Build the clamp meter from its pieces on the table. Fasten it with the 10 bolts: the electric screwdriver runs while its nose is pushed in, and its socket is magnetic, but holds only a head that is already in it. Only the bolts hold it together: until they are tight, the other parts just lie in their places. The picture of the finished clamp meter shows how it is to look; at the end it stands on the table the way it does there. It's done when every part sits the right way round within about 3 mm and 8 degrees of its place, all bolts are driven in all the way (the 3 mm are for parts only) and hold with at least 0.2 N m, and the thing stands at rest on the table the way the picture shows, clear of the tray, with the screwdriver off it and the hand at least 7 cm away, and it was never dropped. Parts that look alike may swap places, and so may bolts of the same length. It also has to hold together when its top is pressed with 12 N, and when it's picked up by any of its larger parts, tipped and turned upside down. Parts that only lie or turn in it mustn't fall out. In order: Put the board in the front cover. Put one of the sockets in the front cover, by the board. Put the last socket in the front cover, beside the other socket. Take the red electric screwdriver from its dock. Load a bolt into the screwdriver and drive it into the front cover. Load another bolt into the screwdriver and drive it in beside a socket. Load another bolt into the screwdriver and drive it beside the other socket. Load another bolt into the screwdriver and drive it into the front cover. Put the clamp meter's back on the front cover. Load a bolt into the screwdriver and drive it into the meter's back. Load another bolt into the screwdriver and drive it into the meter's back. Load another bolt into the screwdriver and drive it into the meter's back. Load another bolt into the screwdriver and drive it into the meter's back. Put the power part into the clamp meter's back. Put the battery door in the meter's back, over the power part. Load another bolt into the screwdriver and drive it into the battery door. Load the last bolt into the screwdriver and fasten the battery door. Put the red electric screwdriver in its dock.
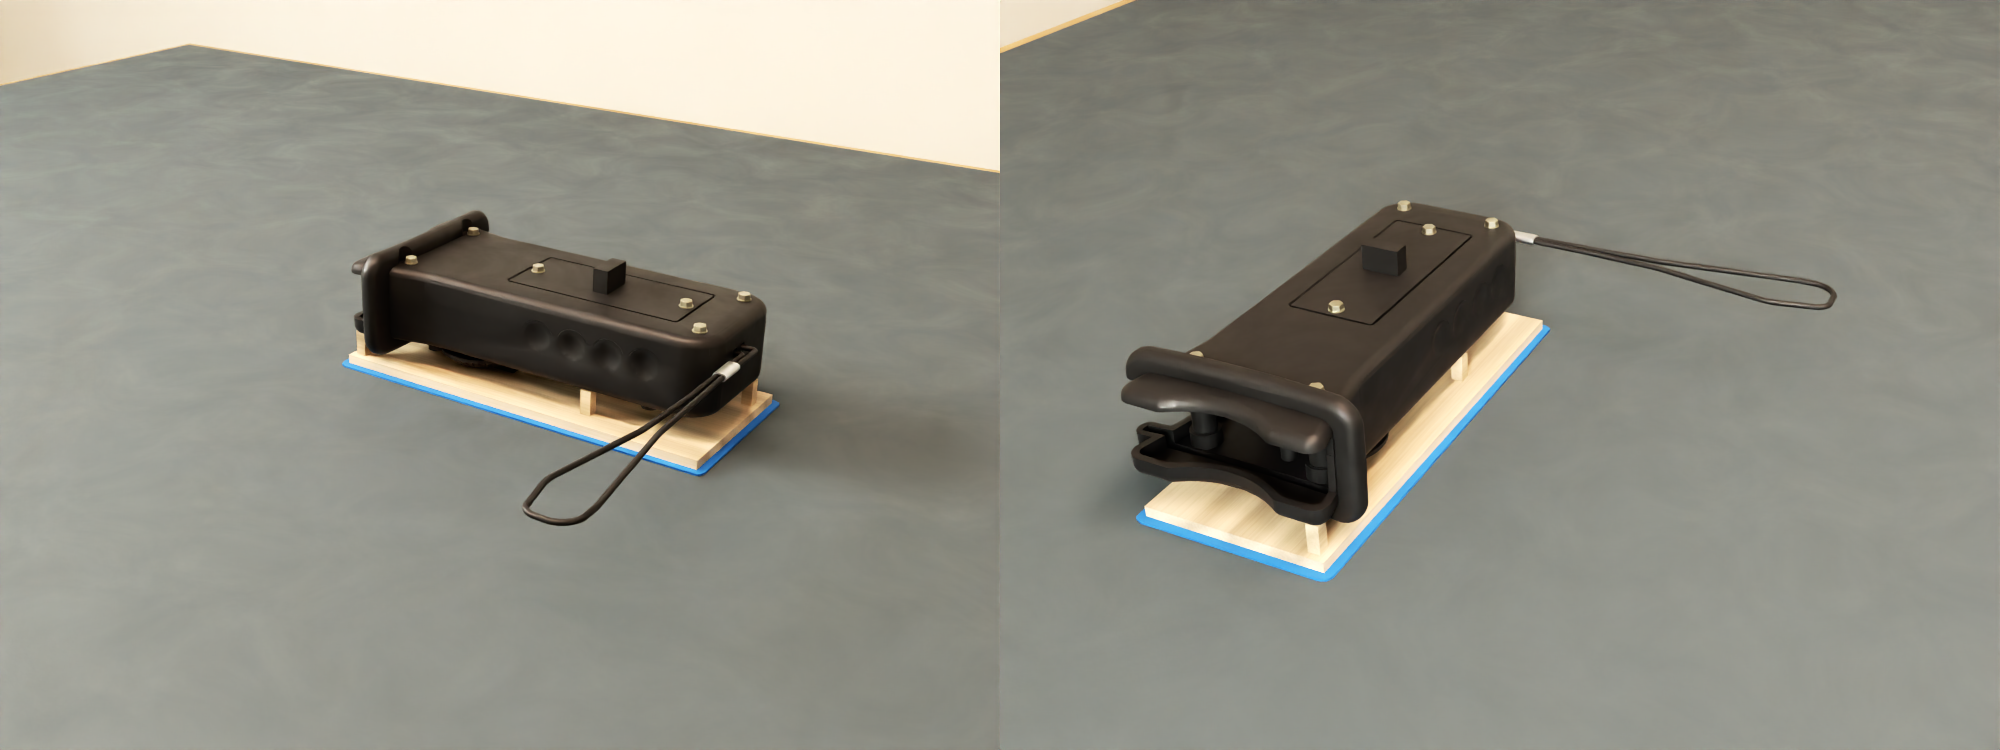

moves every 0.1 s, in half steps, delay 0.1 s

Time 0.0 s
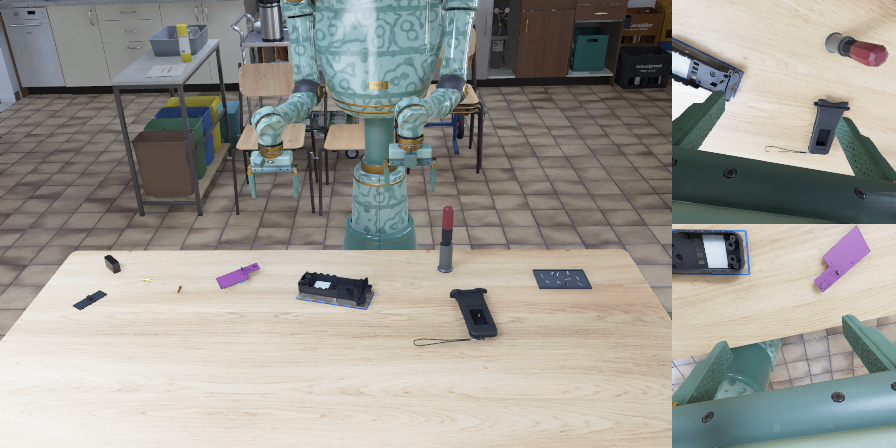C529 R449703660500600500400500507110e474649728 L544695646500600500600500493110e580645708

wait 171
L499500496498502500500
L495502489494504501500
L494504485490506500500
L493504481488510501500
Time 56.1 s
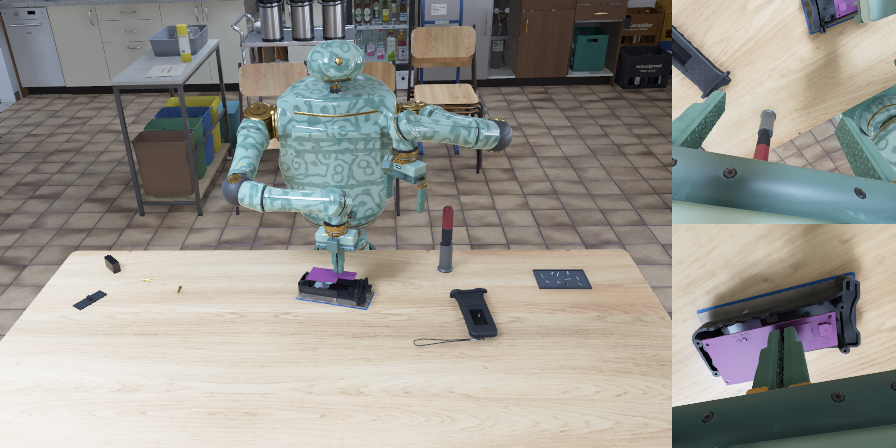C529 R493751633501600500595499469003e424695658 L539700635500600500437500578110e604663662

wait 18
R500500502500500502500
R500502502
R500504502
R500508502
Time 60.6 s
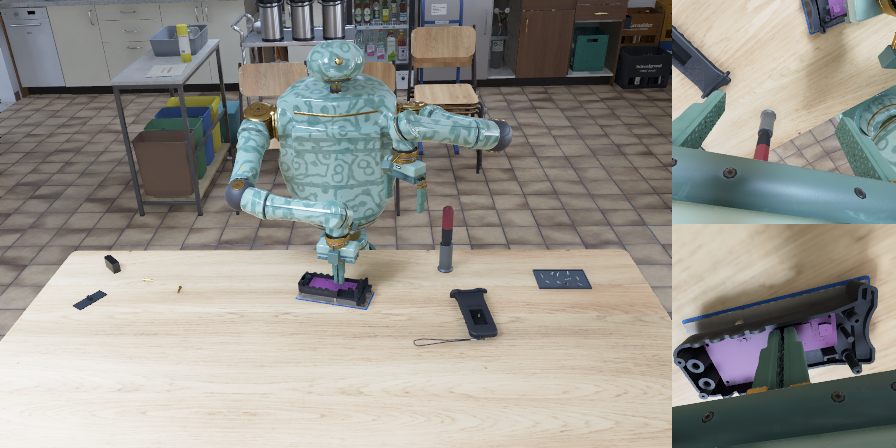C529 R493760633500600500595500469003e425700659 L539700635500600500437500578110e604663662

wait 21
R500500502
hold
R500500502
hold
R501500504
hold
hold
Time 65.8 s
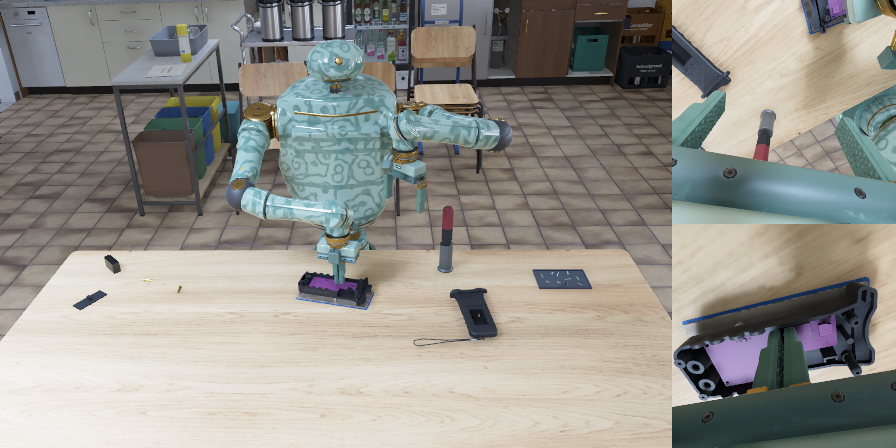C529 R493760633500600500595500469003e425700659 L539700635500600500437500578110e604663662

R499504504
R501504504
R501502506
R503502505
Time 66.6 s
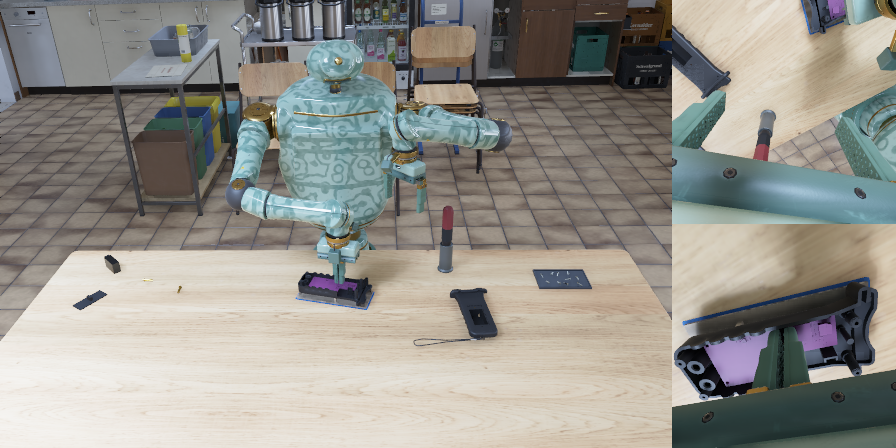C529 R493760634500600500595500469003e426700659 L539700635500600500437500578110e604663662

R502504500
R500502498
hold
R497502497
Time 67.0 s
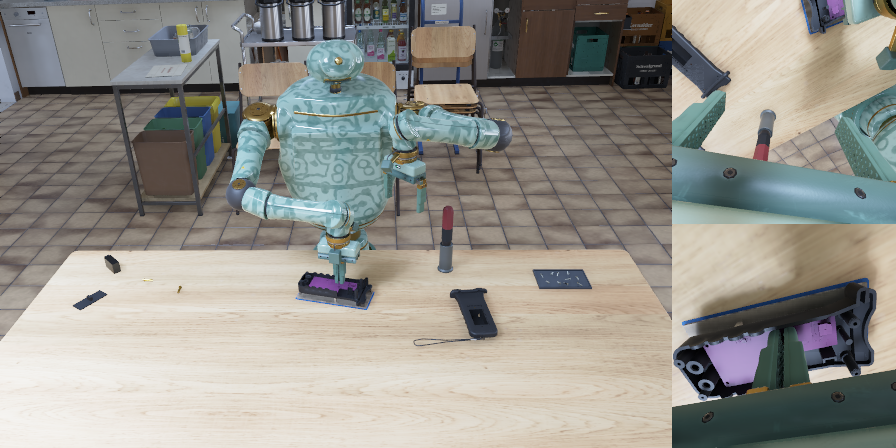C529 R493760633500600501595500469003e426700659 L539700636500600500437500578110e604663662

R495504497
R494502499
R495502503500500500500
R495504503
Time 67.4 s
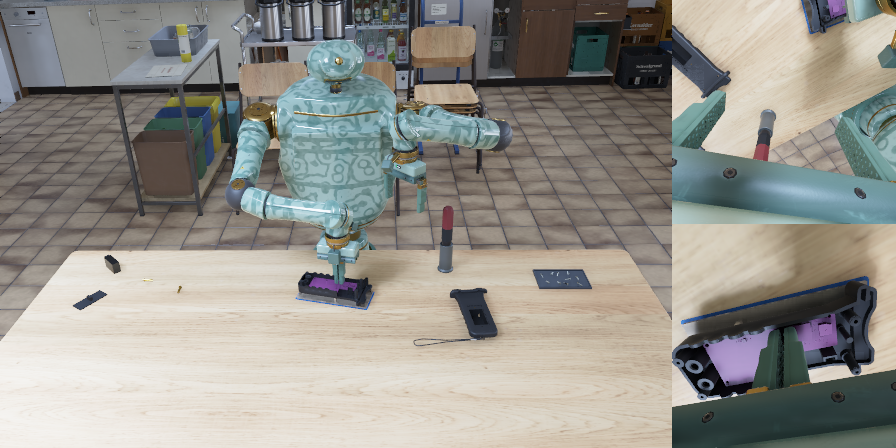C529 R493760633501600500595499469003e425700659 L539700635500600500437500578110e604663662

R493504504
R493504506
R496504507
R498504507
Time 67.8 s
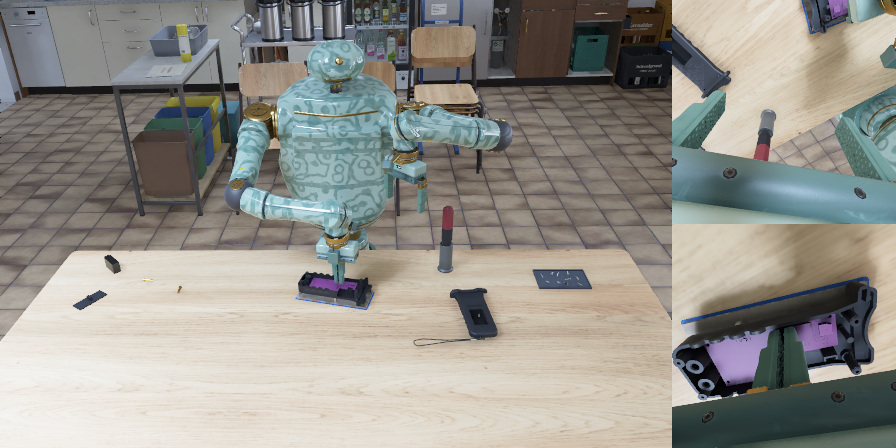C529 R493760633502600500595498470003e424700659 L539700635500600500437500578110e604663662

R499504506502498501500
R501504504
R500502502502498501500
R500502500
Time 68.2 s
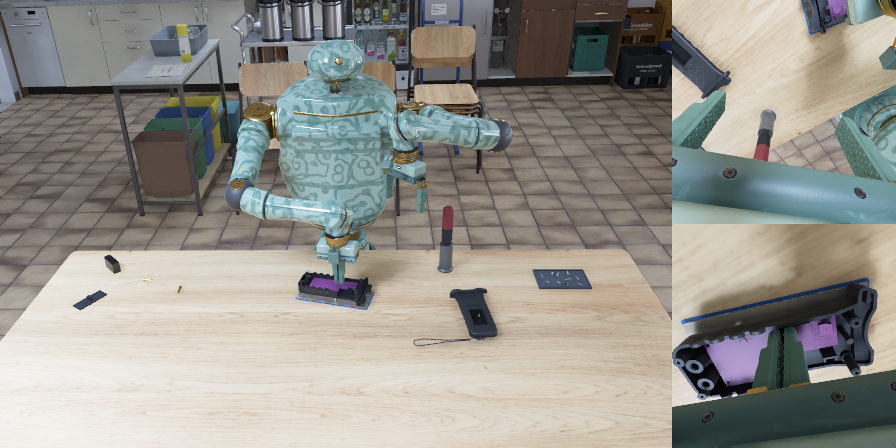C529 R493760633501600500596499471003e425700659 L539700635500600500437500578110e604663662

R501502504502498500500
R499504504
R499504504500498500500
hold
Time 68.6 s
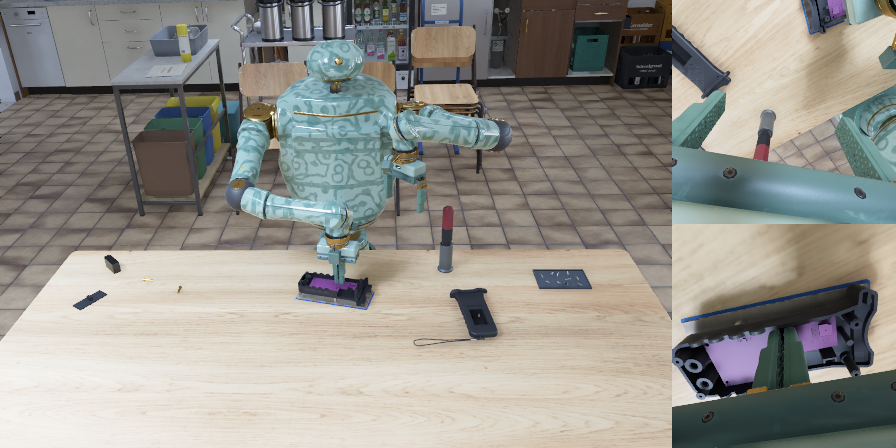C529 R493760633501600500596499472003e425700659 L539700635500600500437500578110e604663662

R500504502
hold
R500502502500500500500
hold
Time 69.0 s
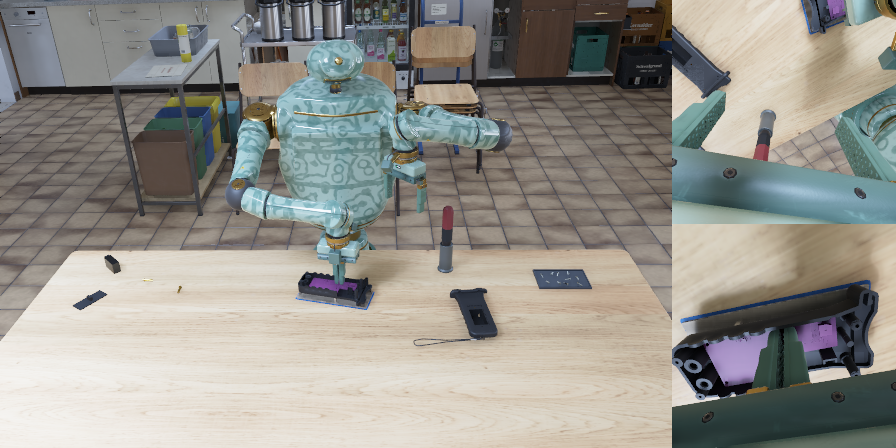C529 R493761634500600500596500472003e425700659 L539700635500600500437500578110e604663662

R500502500498500500500
R500504500
hold
R500504500500502500500
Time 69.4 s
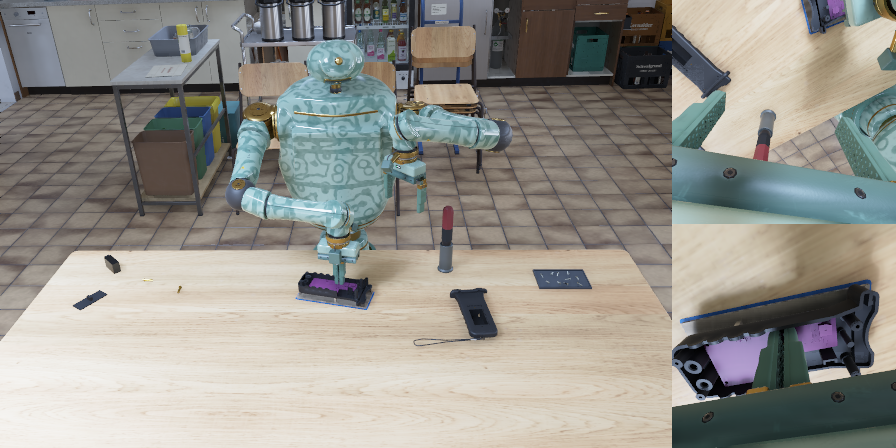C529 R493761633500600499596500472003e425700659 L539700635500600500437500578110e604663662

R500504500
R500504500
hold
hold
R498502500
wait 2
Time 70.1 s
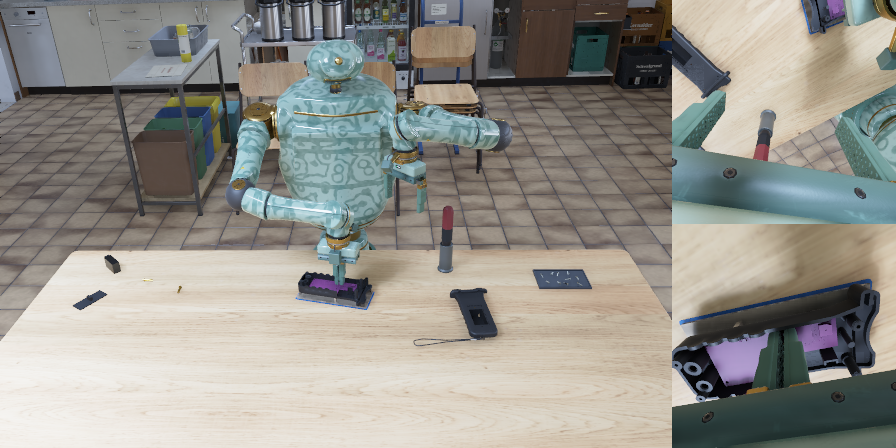C529 R493761633500600499596500471003e425700659 L539700635500600500437500578110e604663662

R500502500499500502500
hold
R498502500
R498502499500500500500
hold
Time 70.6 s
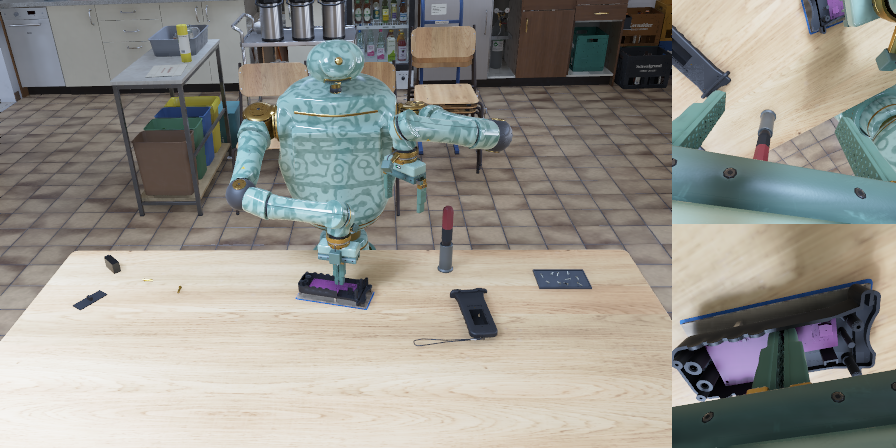C529 R493761634499600498596501471003e426700659 L539700635500600500437500578110e604663662

R496504499
R496502501
R497502503
hold
R499504502
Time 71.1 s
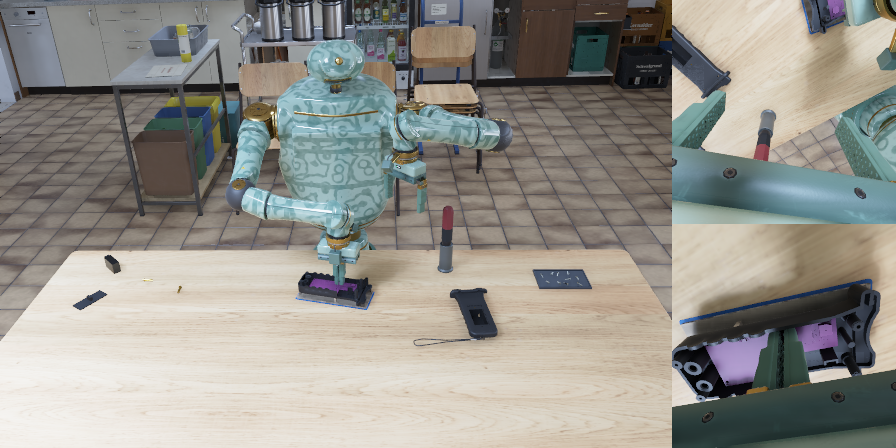C529 R493761633499600498596500471003e425700659 L539700635500600500437500578110e604663662

hold
R500502502
hold
R502504500
hold
R500502498
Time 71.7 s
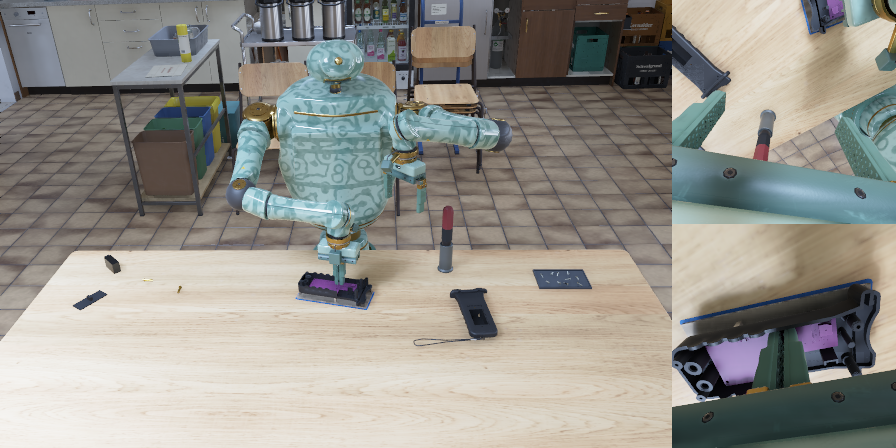C529 R493761633499600499596501471003e426700659 L539700636500600500437500578110e604663662

R499502496
hold
R499502496
R497502495
R495502495
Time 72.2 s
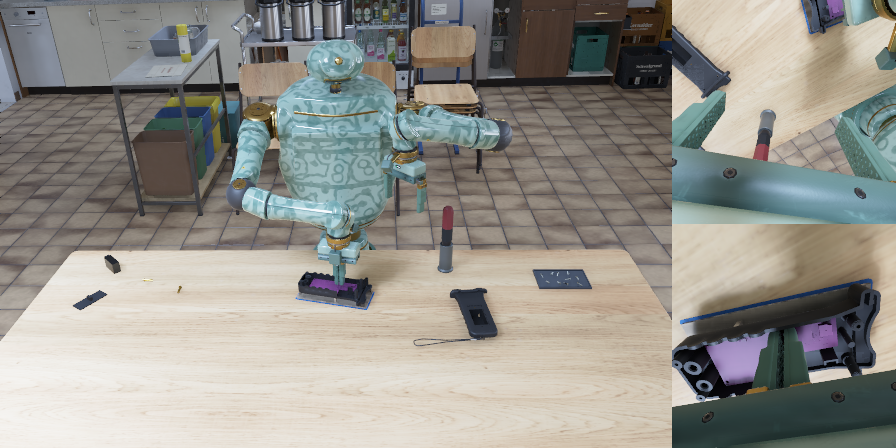C529 R493761633499600499596501471003e426700659 L539700636500600500437500578110e604663662

R495502497
R493502498
R491502498
R492502500
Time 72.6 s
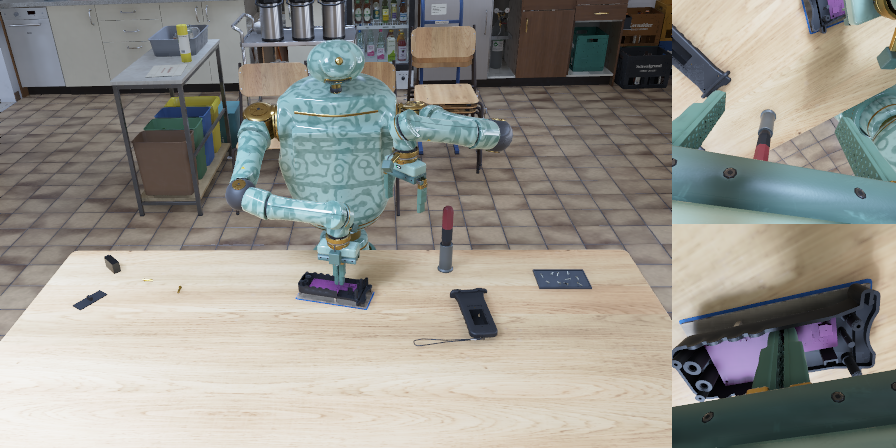C529 R493761633500600499596500471003e425700659 L539700635500600500437500578110e604663662

R494502501
R496504501
R499504502
R500504502
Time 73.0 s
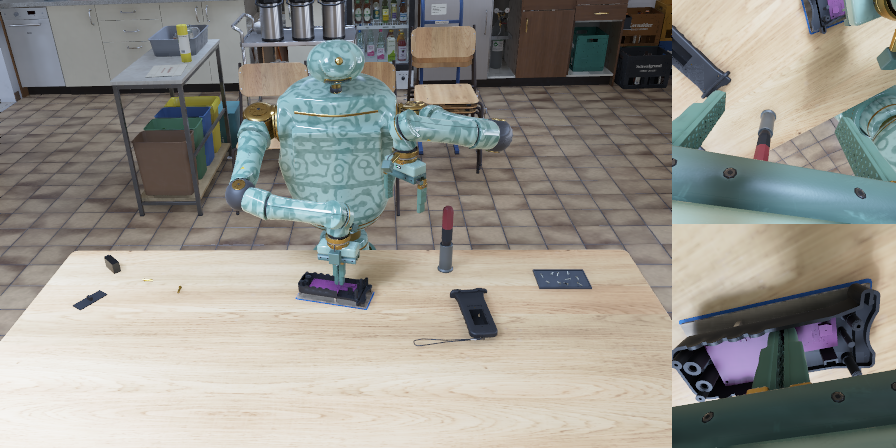C529 R493761633500600499596500471003e425700659 L539700635500600500437500578110e604663662

R502504501
R502502500500502500500
R502502500
R502502500500500500500
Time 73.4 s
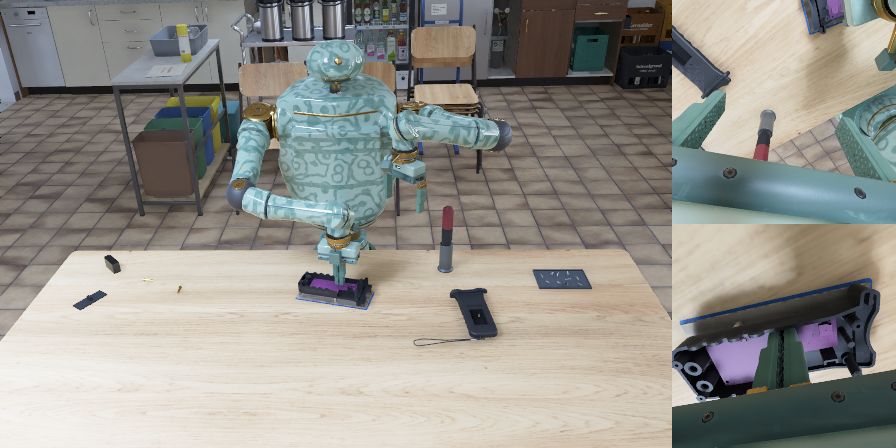C529 R493761633499600499595501470003e426700659 L539700635500600500437500578110e603663662

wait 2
R502502501
R505502503
R507502502
R509502502
R500498500500500500500
hold
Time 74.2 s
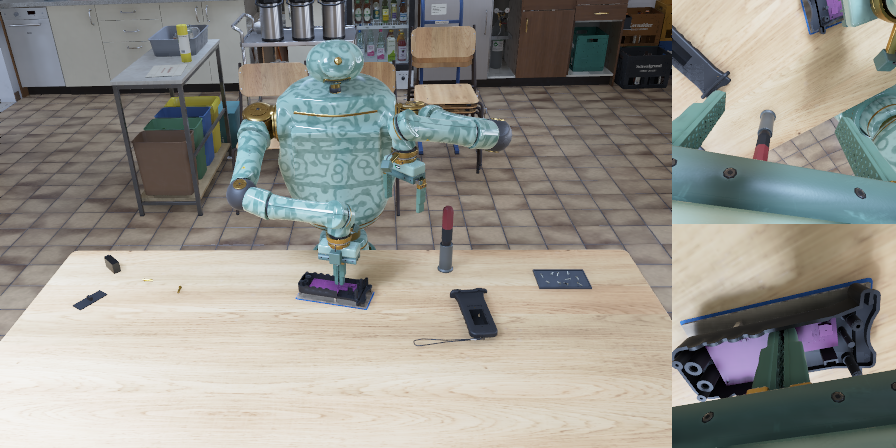C529 R493761633498600499595501470003e426700659 L539700635500600500437500578110e604663662

hold
hold
hold
hold
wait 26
